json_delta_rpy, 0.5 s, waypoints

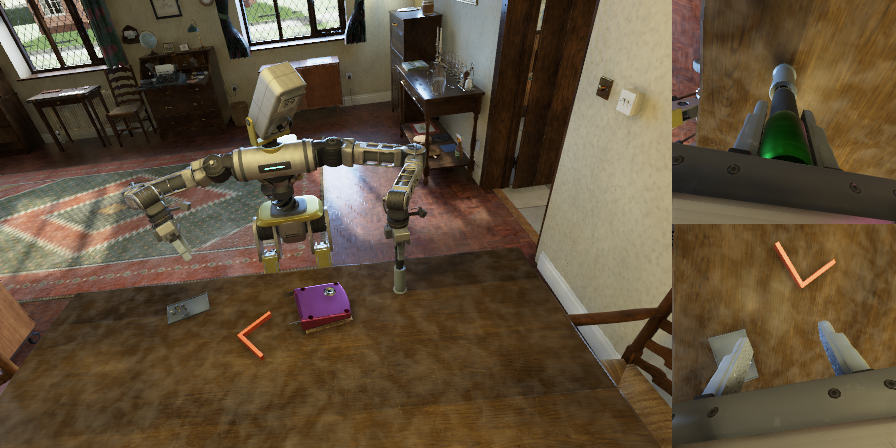R 396 -293 286, 25 34 -91, 90 27 35, 71. L 413 384 177, -2 2 -100, 100 0 -2, 35. Base. Camera 1372 162 987, -82 2 -57, 10 99 -11

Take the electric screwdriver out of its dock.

{"right": {"position": {"x": -0.4, "y": -0.3, "z": 0.2}}, "left": {"position": {"x": -1.8, "y": 3.5, "z": 91.3}, "rotation": {"roll": -1.1, "pitch": -0.9, "yaw": 0.0}, "grip": 0.00}, "base": {"forward": -0.3, "left": -0.1, "turn_left": 0.0}}
